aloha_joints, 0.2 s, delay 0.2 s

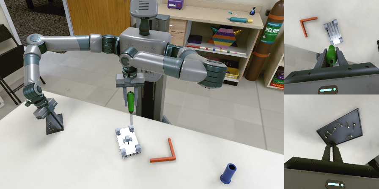R joints 104 59 -123 100 -67 59 114, 571 -342 20, -4 34 -94, -100 -10 1, 10. L joints 110 28 -88 121 -69 90 -62, 458 74 238, 0 0 -100, 43 -90 0, 36. Torso joints 591. Base. Camera 1135 379 889, -73 -27 -63, -35 94 1
[1.922, 0.492, -1.538, 2.104, -1.209, 1.579, -1.079, 0.28, 1.821, 1.035, -2.151, 1.744, -1.161, 1.033, 1.982, 0.07, 0.591, 0.000, 0.000, 0.000]

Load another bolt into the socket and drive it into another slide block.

[1.922, 0.493, -1.536, 2.103, -1.207, 1.579, -1.080, 0.21, 1.816, 1.038, -2.150, 1.745, -1.164, 1.024, 1.977, 0.00, 0.591, 0.000, 0.000, 0.000]
